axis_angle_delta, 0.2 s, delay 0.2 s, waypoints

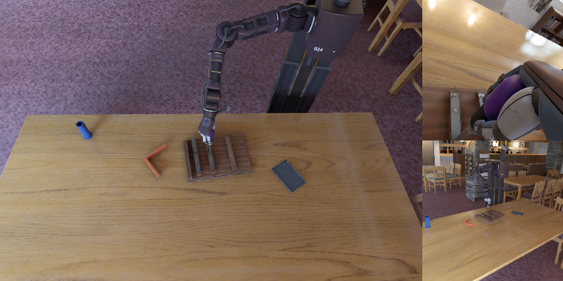R 542 -429 175, 3 16 -99, 97 -23 -1, 22, tips 14 20 104, 19 53 105, 5 56 105, -8 36 47, -18 35 43. Base. Camera 1162 -314 1180, -52 -9 -85, -21 98 2

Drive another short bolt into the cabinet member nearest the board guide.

position: 0.0 -0.2 0.4; rotation: -0.04 0.02 1.00 6.9; gripper: 0.8; thumb: 0.1 1.9 -0.5; index: -0.1 -0.4 -0.1; middle: 0.0 -0.7 -0.2; ring: 0.0 0.0 0.0; little: 0.1 -0.1 0.1
base: 0.0 0.0 0.0
